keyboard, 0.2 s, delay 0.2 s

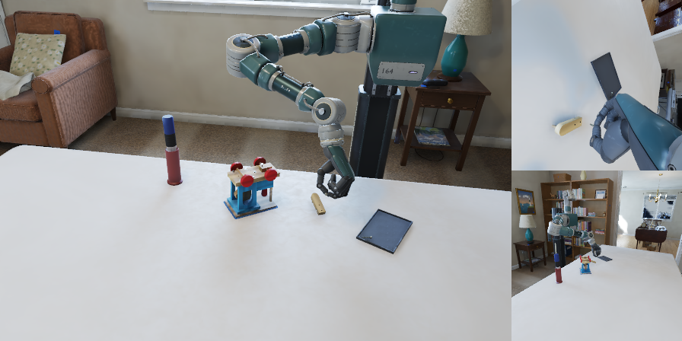R 192 601 880, -47 85 -23, 83 34 -44, 0, tips 17 40 106, 19 52 108, 7 44 69, -10 41 62, -22 39 56. Base. Camera 662, 1 51 86, 100 -1 0

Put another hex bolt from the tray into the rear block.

> a3 f5 w1 e2 j1
